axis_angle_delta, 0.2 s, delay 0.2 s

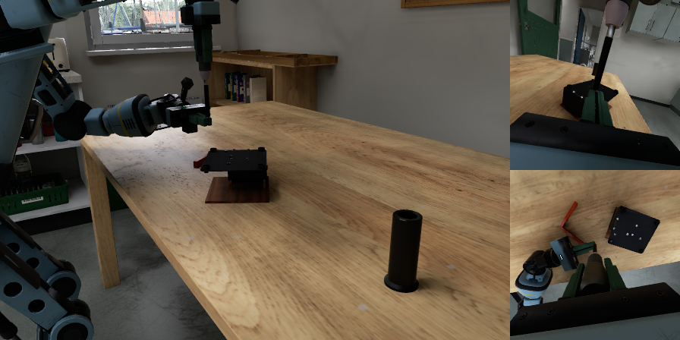R 464 -112 295, 1 0 -100, 0 -100 0, 35. L 463 -101 137, 8 -100 -1, -100 -8 0, 3. Base. Camera 51 -1098 356, 46 83 -31, 87 -49 -2

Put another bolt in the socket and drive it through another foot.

right position: 0.0 0.0 -0.1; rotation: 0.08 0.99 -0.09 0.1; gripper: 0.0
left position: 0.1 0.0 0.7; rotation: -0.98 -0.10 0.20 0.2; gripper: 0.5
base: 0.0 0.0 0.0
